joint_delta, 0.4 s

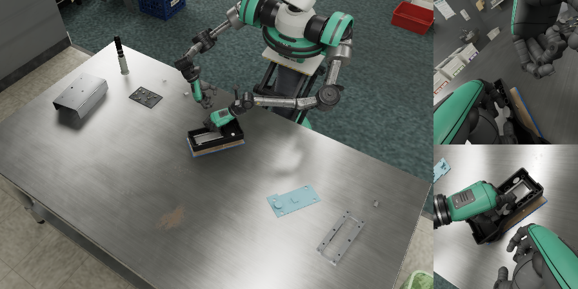R joints 47 40 -25 94 83 -97 51, 483 -152 137, -59 60 -54, 74 13 -66, 15, tips 17 26 106, 17 69 108, 6 43 74, -10 40 66, -22 39 60. L joints 73 20 -76 84 52 -44 27, 580 -96 65, 6 -22 -97, -75 64 -19, 14, tips 17 -26 106, 17 -67 108, 6 -43 74, -10 -40 66, -21 -39 60. Torso joints 209. Base. Camera 1529 556 1349, -53 -35 -77, -55 83 -1

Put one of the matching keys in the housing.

R500500500501500500500501t500500500i500500500m500500500r500500500l500500499 L546451486424589428458500t500500500i500500500m500500500r500500500l500500500 B500500500
